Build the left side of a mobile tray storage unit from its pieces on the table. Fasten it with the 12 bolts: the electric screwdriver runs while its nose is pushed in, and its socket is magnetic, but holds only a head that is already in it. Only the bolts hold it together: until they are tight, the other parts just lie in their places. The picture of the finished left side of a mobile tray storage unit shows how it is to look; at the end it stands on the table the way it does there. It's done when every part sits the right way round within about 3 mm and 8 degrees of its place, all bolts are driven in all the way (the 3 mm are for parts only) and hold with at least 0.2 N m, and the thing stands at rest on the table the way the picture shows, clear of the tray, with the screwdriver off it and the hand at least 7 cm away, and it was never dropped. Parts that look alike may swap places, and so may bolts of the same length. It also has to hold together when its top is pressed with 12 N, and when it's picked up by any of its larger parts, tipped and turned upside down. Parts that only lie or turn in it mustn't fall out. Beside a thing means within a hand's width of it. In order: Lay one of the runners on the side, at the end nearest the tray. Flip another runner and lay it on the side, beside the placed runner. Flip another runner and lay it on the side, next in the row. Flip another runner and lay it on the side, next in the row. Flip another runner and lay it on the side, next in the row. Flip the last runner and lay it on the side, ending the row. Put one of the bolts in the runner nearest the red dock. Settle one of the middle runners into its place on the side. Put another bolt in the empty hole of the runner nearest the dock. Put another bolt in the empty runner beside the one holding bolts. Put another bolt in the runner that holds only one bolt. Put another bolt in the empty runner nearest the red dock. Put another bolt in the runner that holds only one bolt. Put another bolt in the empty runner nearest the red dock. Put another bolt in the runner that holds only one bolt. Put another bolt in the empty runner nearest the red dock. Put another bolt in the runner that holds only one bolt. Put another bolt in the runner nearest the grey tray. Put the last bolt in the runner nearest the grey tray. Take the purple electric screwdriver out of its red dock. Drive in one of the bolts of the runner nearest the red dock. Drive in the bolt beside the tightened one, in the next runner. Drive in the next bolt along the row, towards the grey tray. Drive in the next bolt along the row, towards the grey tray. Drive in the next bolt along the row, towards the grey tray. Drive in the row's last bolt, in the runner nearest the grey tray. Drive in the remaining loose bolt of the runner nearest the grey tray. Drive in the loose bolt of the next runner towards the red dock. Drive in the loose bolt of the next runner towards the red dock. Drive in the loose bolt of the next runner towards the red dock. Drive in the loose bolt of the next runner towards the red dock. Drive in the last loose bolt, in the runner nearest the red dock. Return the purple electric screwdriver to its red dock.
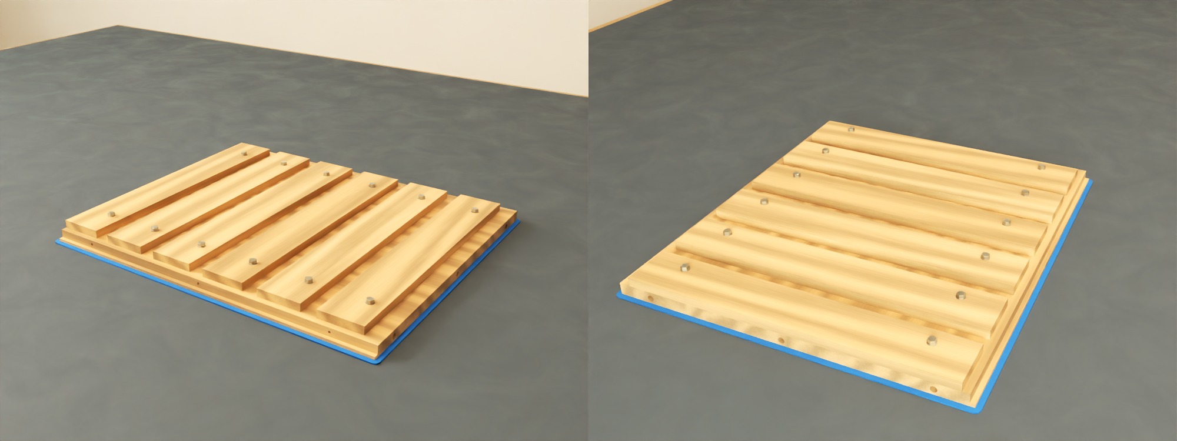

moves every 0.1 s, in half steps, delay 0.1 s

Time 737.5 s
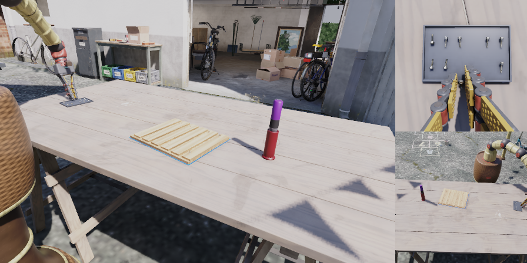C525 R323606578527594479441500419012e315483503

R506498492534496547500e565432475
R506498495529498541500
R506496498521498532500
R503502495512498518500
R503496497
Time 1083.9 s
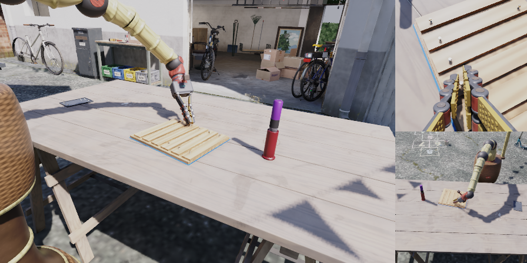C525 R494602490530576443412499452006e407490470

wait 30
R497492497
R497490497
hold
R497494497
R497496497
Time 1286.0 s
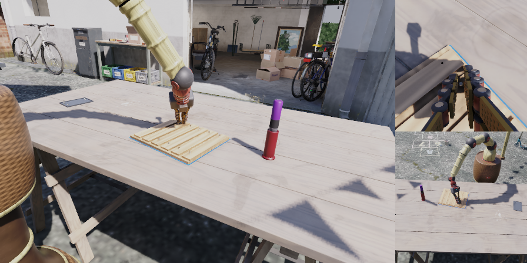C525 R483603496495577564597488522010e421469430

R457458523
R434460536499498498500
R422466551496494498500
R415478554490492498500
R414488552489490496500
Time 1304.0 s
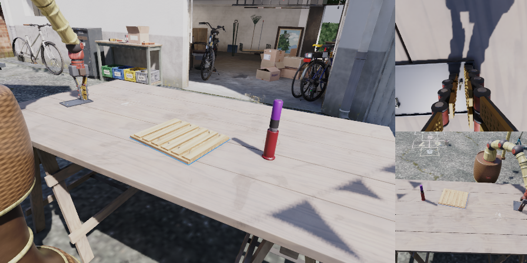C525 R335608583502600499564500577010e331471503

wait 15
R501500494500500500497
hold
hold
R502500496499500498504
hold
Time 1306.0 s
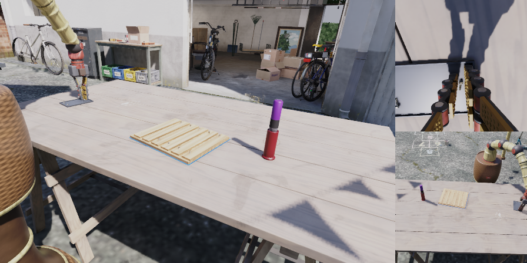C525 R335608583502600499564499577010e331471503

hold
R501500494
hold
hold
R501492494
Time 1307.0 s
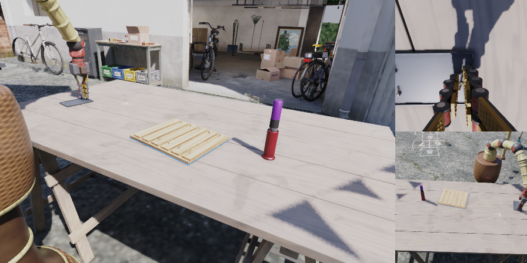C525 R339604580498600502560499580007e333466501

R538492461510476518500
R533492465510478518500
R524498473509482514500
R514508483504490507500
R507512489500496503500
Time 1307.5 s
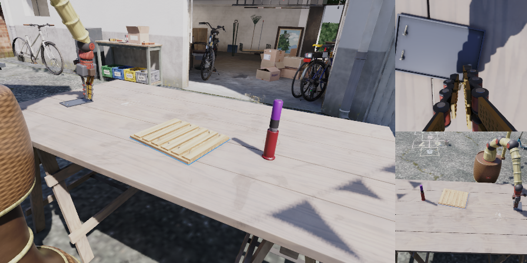C525 R347604572483598509543499590007e344458496

hold
hold
hold
hold
hold
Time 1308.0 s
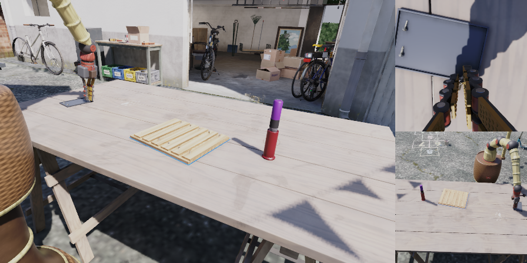C525 R347605572482598509542500591007e346459496

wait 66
R500500497
R500504497
R500506497
R500504500
R500502500
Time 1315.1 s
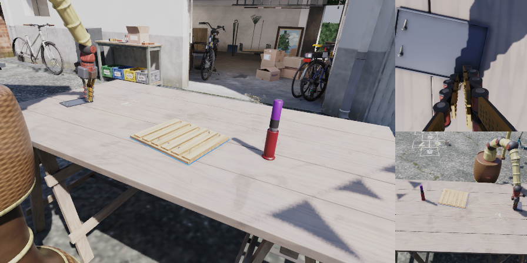C525 R347606572482598508543500591007e346460496

R500500497
hold
hold
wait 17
R500500497501500502514
R500500497501500502505
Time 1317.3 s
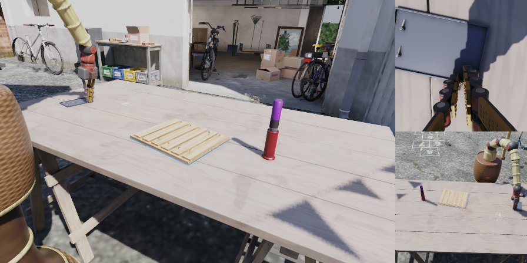C525 R347607572482598509543500591007e346461497

hold
hold
hold
hold
hold
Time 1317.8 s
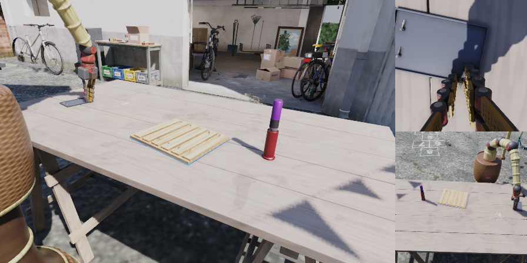C525 R347607572482598509543499590011e346461497

R499492496
R499486496499500498500
R499486496495506491500
R497492497489514480500
R494498499484520471500
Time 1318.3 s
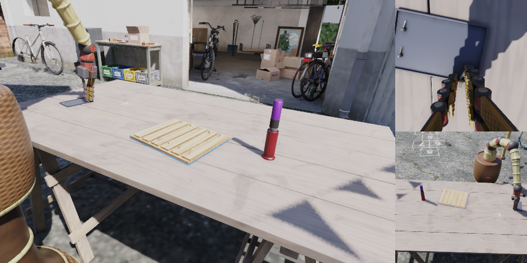C525 R347606572484598508544500590012e345460496

R496498501481524467500
R497498503483524470500
R501496502485518476500
R503496497491510486500
R503494497498504494500
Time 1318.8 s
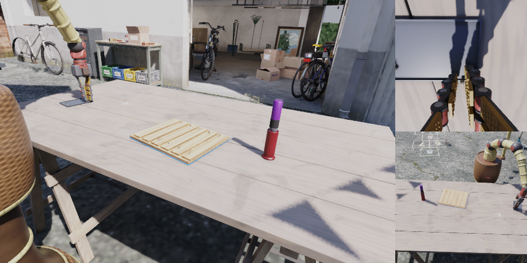C525 R346606573509599493560500580012e334465500

R500496497
hold
hold
hold
hold
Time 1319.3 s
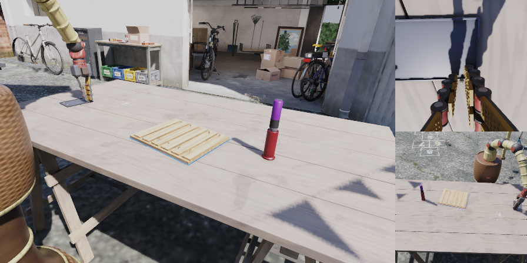C525 R346606573511599492561499579012e333466501

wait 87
R500498497500496500500
R499500496500488500500
R499500496500484500500
R500500497
R500500500
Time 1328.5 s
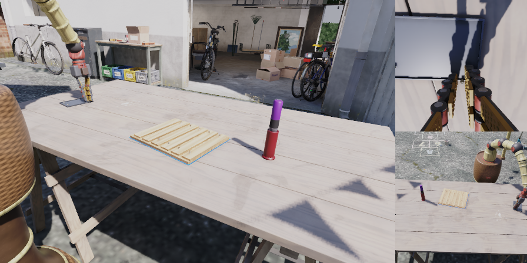C525 R346607573512599492557500582012e333466501

R500502497
R499500498
R500500497
R500500497
R500500497
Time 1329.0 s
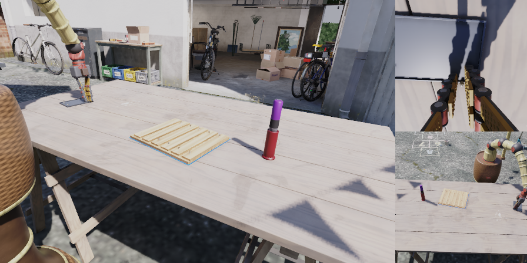C525 R345608573512599493555499584012e333467501

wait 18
R500500497500500500497
hold
hold
hold
hold
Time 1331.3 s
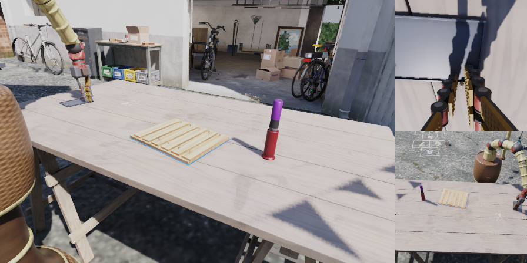C525 R345608573512599493555500584011e333467501

hold
R500494497501500502495
hold
R502500496500500500500
R502500496
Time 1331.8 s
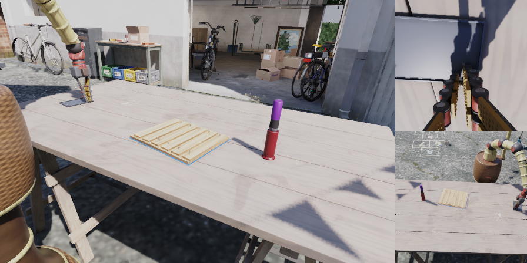C525 R345608573511599493555500584007e333467501

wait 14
R502496496
R502482496
R505468491
R514452479
R524446463
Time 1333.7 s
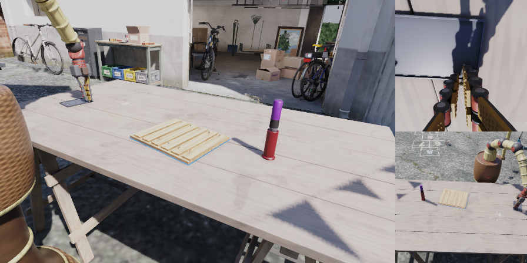C525 R346606573512599493555500584006e333464500

R539440450501502502500
R553444439501506504500
R561458429505510509500
R564472424507514512500
R567484417510518512500
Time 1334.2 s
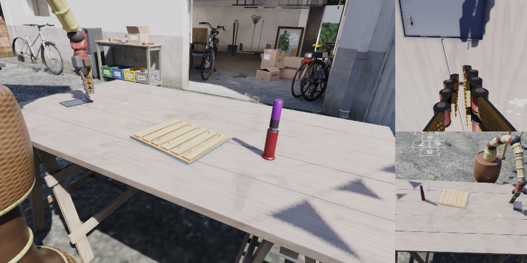C525 R357592559508600496558499582006e340447490

R569490417511520514500
R571496416511520514500
R569498420513520513500e565474462
R569500423513520510500
R567502424513520510500
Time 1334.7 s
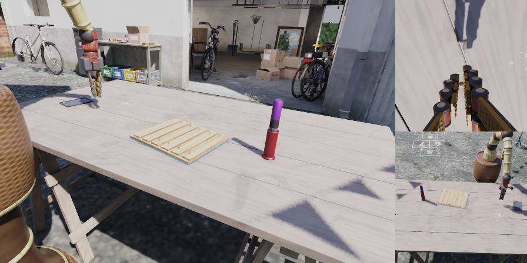C525 R375591538496600506571498570006e356436477

R563502422514520511500
R562498421516520510500
R562496415515520509500
R563496412515520509500
R564494414516518507500
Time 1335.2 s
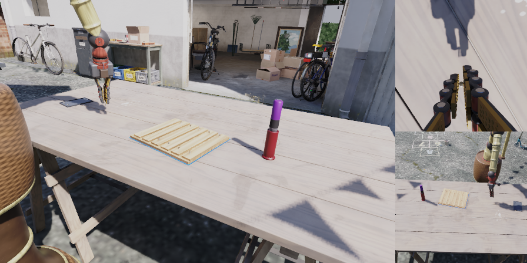C525 R390591520490597520582497557006e371432462

R564494417516518507500e552504431
R563494420516520507500
R563496420516520507500
R562496418518520506500
R562496418518522503500
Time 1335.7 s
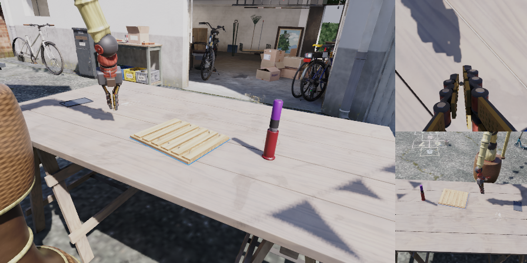C525 R410590496487591539592496539006e383432441

R562498415518522503500
R562500415517520505500
R562502415518520503500
R559504421517520502500
R551506430513516500500
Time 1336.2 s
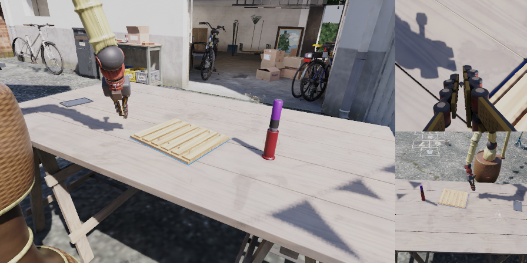C525 R427591473492582556598496520006e393437421

R544510440507510499500
R538518451503506500500
R534524457
R527522467500502500500
R519516476
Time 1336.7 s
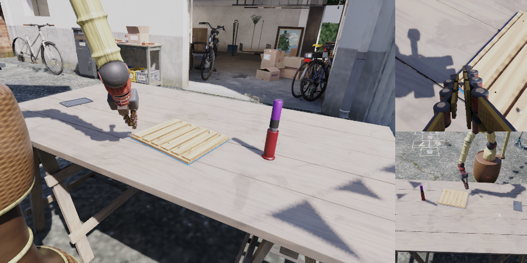C525 R439595458497578563599495511006e402444409

R509506485
hold
R497496500
hold
hold
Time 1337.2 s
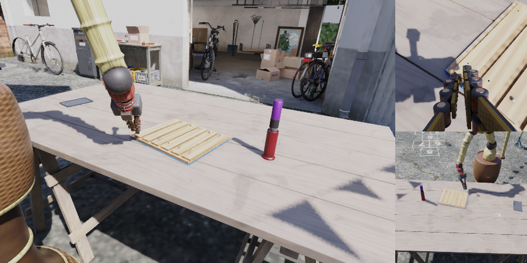C525 R442597455497578563599495510006e404447407

hold
R499496498503500500500
hold
hold
hold
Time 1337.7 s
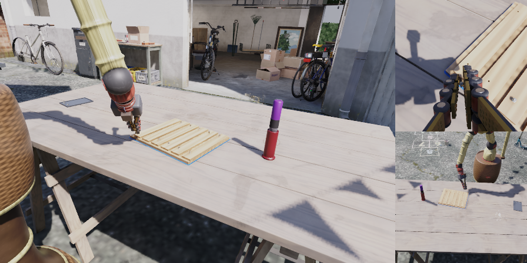C525 R442598455497577563599495510006e405447406

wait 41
R500498500
R512500505
R530502512
R545502515
R550502514
R540504511
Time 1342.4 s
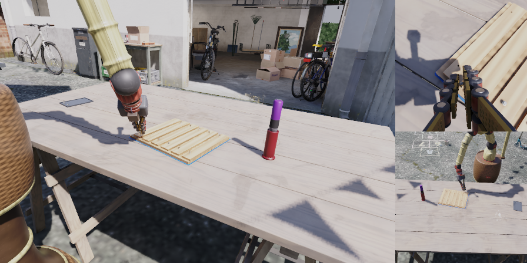C525 R448599457497577563599496511006e408450408

R525508508
R511506504
R501504502
hold
hold
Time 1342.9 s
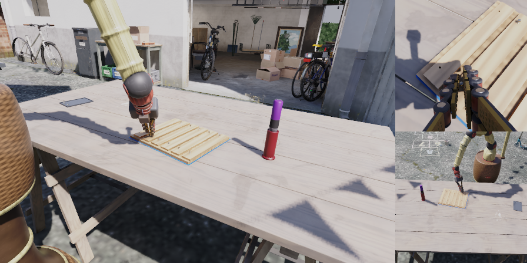C525 R455601459497577563599496510006e411453409

hold
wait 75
R498498501
R498500501
R497500503
R497498500
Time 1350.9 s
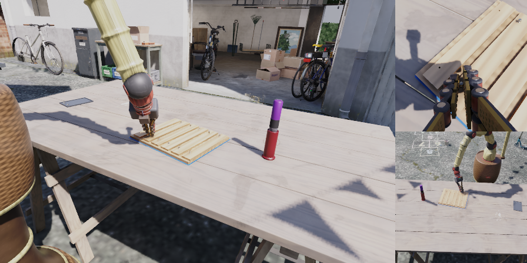C525 R455601459497577563599495510006e411454409

R496498498
R497500497
hold
R499500498
hold
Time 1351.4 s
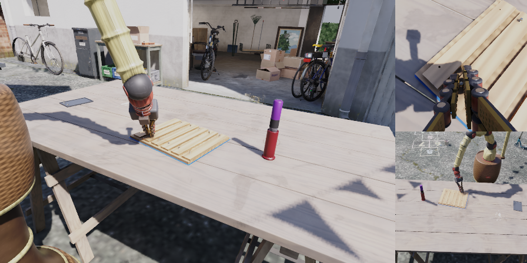C525 R455602459497577563599495510006e411454409

R497500500
R497500500
hold
hold
hold
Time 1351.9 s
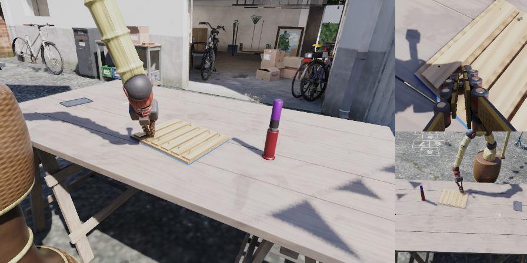C525 R455603459497577563599495510006e412455409

hold
hold
hold
hold
hold
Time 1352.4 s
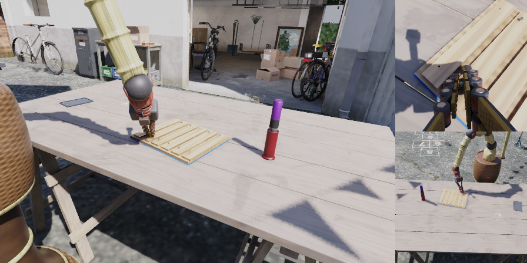C525 R455603459497577563599495510006e412455409

hold
hold
hold
hold
hold
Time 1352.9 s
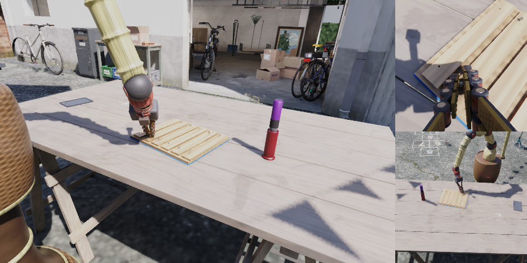C525 R455603459497577563599495510006e412455409

hold
hold
hold
hold
hold
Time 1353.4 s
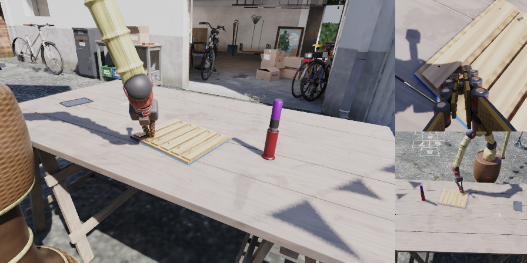C525 R455603459497577563599495510006e412455409

hold
hold
hold
hold
hold
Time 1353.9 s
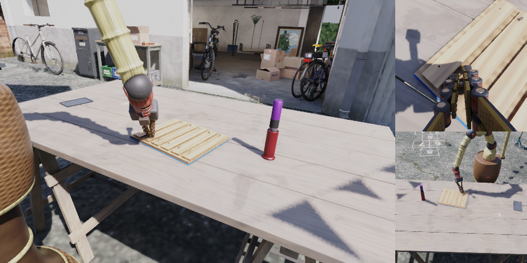C525 R455603459497577563599495510006e412455409

hold
hold
hold
hold
hold
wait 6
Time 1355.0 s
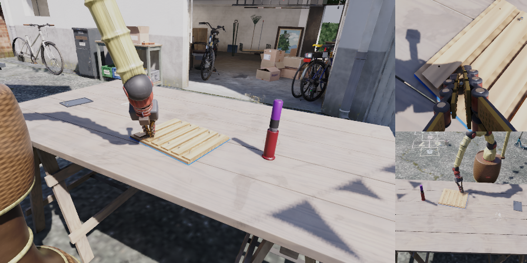C525 R455603459497577563599495510006e412455409

R497500500500500500514
R497500500500500500504
hold
hold
hold
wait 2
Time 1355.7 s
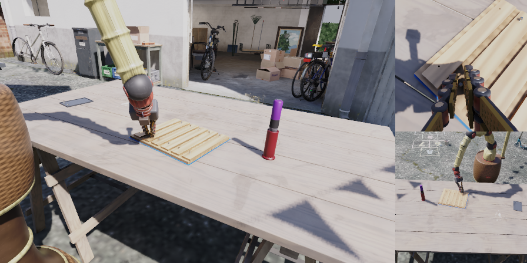C525 R455603459497577563599495510010e412455409

hold
hold
hold
hold
hold
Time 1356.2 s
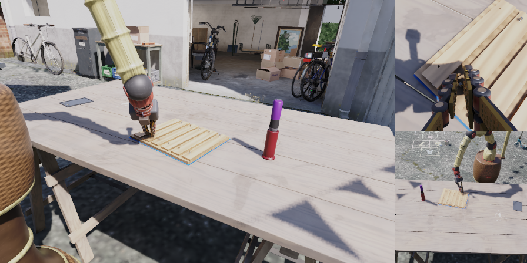C525 R455603459497577563599495510010e412455409

hold
hold
hold
hold
hold
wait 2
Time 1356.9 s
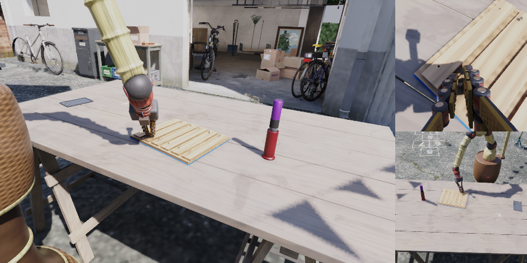C525 R455603459497577563599495510010e412455409

hold
hold
hold
hold
hold
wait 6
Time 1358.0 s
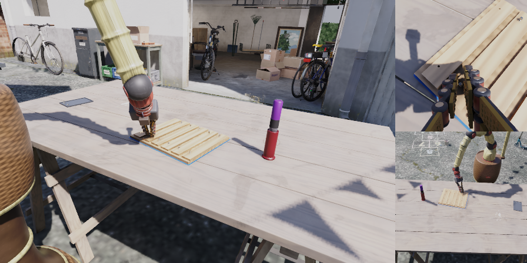C525 R455603459497577563599495510010e412455409

hold
hold
hold
hold
hold
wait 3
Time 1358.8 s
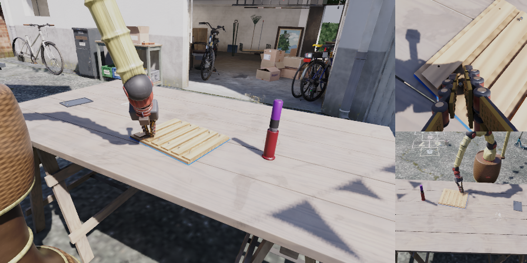C525 R455603459497577563599495510010e412455409

hold
hold
hold
hold
hold
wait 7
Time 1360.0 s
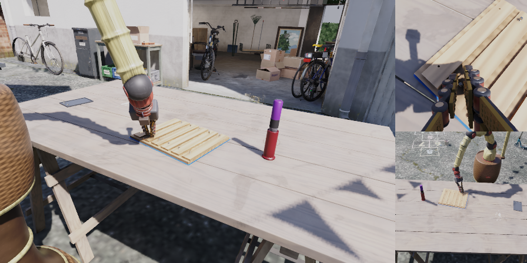C525 R455603459497577563599495510010e412455409

hold
hold
hold
hold
hold
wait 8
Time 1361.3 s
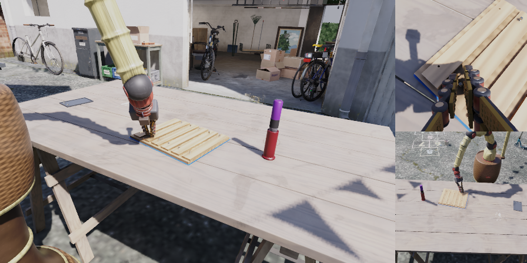C525 R455603459497577563599495510010e412455409

hold
hold
hold
hold
R494490502
R493478504
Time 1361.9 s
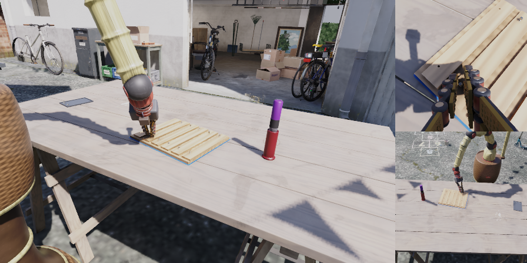C525 R455603459497577563599495510010e412455409

R479464515
R459454529500498500500
R440458544497484500500
R433468557495466497500
R431484561492450496500
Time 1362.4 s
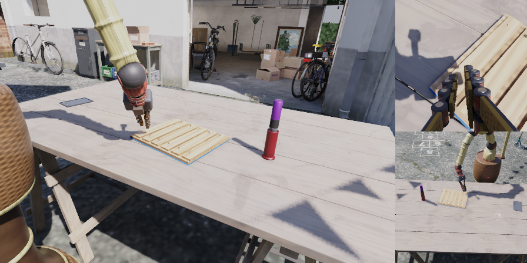C525 R447595465495578563599495514010e405447413

R433494560491438495500
R433500557491434495500
R430500557492432494500
R427502552494432492500
R425500551494432489500
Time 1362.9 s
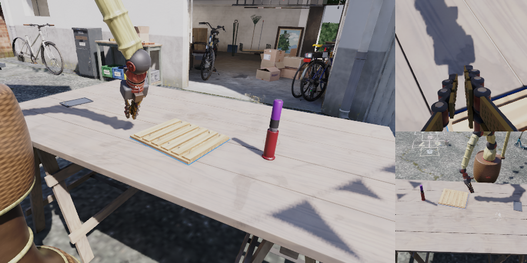C525 R430593481469584546577493563010e402445429

R426498548494434489500
R424494549497434490500
R428492551500434490500
R429494553500434490500
R428496554501434489500
